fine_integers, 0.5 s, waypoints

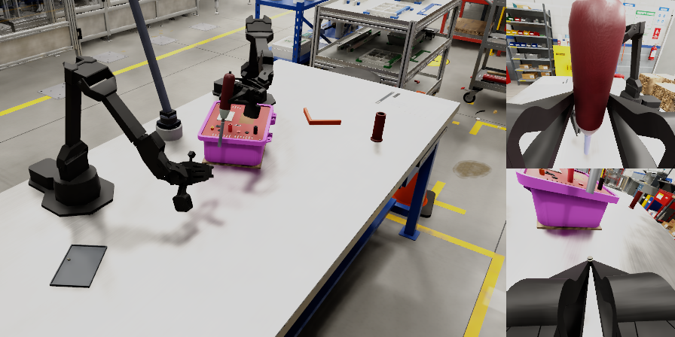R 374 -229 79, 4 88 -48, 94 12 32, 2. L 353 -111 276, -9 -99 -9, -100 9 0, 34. Camera 1162 -1195 852, -47 72 -52, 83 56 3
37386,-22881,7940,-13547,-18680,-11487,179,35259,-11096,27604,12040,-13177,11085,3438

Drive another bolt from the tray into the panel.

34775,-16413,9492,-14684,-14903,-10085,0,35257,-11099,27632,12030,-13169,11091,2438
